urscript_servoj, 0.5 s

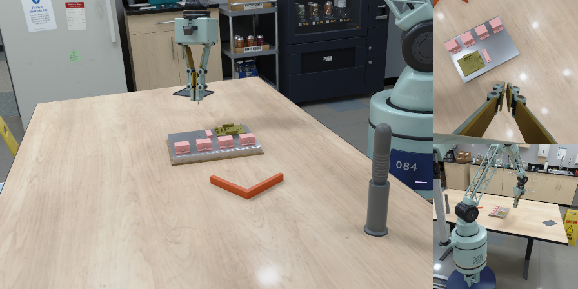R joints 83 31 114 17 36 84, 169 -671 119, 17 1 -99, -1 -100 -1, 6. Torso joints 5. Base. Camera 1488 57 550, -83 -42 -38, -43 90 -6
servoj([1.4462, 0.5359, 1.9853, 0.2902, 0.6357, 1.4717])
rq_move(247)
set_torso([0.005])
set_base([0.000, 0.000, 0.0000])

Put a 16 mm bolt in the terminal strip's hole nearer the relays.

servoj([1.1619, 0.5260, 2.0285, -0.1220, 0.6413, 1.9770])
rq_move(255)
set_base([0.000, 0.000, 0.0001])
